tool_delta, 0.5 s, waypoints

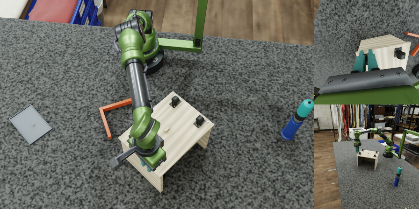R -35 902 362, 1 100 1, -69 0 73, 13. Camera 1108, -1 85 53, 100 1 0

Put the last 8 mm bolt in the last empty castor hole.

R550550501495494552500
